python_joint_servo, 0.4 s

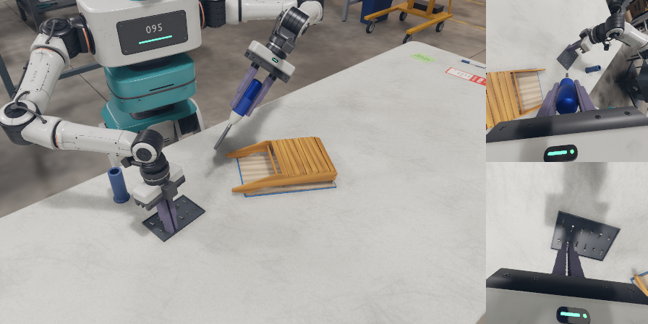R joints 73 33 -85 87 -106 79 -150, 525 -152 17, 9 5 -99, -40 91 1, 5. L joints 90 60 -78 110 -62 70 -151, 430 122 250, 2 -64 -77, -35 -73 59, 37. Torso joints 320. Base. Camera 1227 -339 809, -67 39 -63, 51 86 0
right.servo_j([1.272, 0.578, -1.484, 1.515, -1.856, 1.381, -2.615])
right.gripper.move(0.005)
left.servo_j([1.575, 1.048, -1.363, 1.923, -1.074, 1.216, -2.640])
left.gripper.move(0.037)
torso.move(0.320)
base.move(0.000, 0.000, 0.000)

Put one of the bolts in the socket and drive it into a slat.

right.servo_j([1.287, 0.524, -1.490, 1.428, -1.813, 1.437, -2.651])
right.gripper.move(0.007)
left.servo_j([1.576, 1.050, -1.362, 1.923, -1.071, 1.217, -2.642])
left.gripper.move(0.027)
